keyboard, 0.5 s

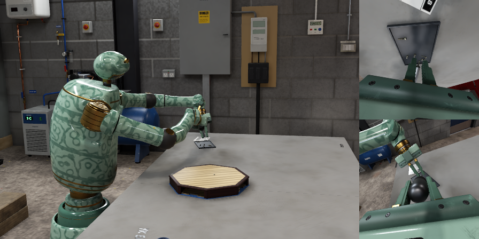R 100 460 2236, 24 35 90, 96 7 -28, 36. L 131 559 2376, 15 85 -50, 97 -22 -7, 15. Base. Camera 1373, 0 19 98, 100 2 0

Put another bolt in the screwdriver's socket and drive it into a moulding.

R> a1 r9 s6 x10 L> a3 r16 w13 i1 e4
